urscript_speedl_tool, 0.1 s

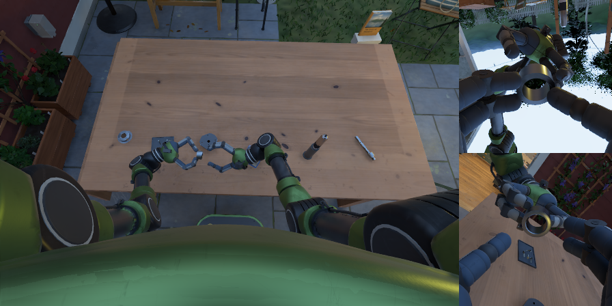R -73 837 309, -100 1 10, 7 -69 72, 52, tips 0 -33 144, 12 36 146, -12 35 146. L -126 834 315, 99 -1 -10, 10 -24 97, 22, tips 0 19 128, 12 -21 130, -12 -20 130. Base. Camera 1045, 0 93 36, 100 0 0

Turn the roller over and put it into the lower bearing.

speedl(in_tool([0.000, 0.000, 0.000, 0.00, 0.00, 0.00]), a=5) # right
rq_move(161) # right
set_thumb([0.000, 0.011, -0.013]) # right
set_index([0.000, -0.013, -0.018]) # right
set_middle([0.000, -0.015, -0.017]) # right
speedl(in_tool([0.000, 0.000, 0.000, 0.00, 0.00, 0.00]), a=5) # left
rq_move(240) # left
set_thumb([0.000, 0.000, 0.000]) # left
set_index([0.000, 0.000, 0.000]) # left
set_middle([0.000, 0.000, 0.000]) # left
set_base([0.000, 0.000, 0.00])
